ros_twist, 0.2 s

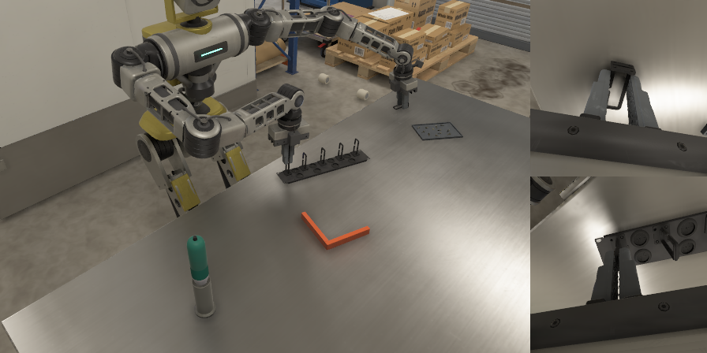R 350 74 820, 0 0 -100, 35 94 0, 4. L 366 698 776, 8 19 -98, 92 -39 0, 21. Base. Camera 1066 -709 1590, -56 54 -62, 69 72 0

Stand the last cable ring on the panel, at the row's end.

right_twist: {linear: {x: 0.000, y: 0.000, z: 0.000}, angular: {x: 0.00, y: 0.00, z: 0.00}}
right_gripper: {position: 0.019}
left_twist: {linear: {x: 0.000, y: 0.000, z: 0.025}, angular: {x: 0.00, y: 0.00, z: 0.00}}
left_gripper: {position: 0.000}
cmd_vel: {linear: {x: 0.000, y: 0.000}, angular: {z: 0.00}}
